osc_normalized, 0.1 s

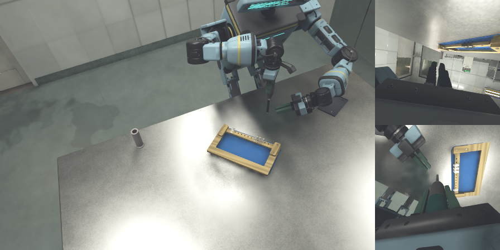R 473 -167 270, 2 0 -100, 72 -69 1, 36. L 480 -108 105, -34 -87 -34, 92 -39 6, 8. Base. Camera 1320 -745 1197, -65 14 -75, 33 93 -12

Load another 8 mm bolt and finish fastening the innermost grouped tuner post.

[0.058, -0.094, -0.047, 0.000, 0.000, 0.000, 1.00, 0.004, 0.074, -0.004, -0.020, -0.171, -0.094, 0.84, 0.000, 0.000, 0.000]
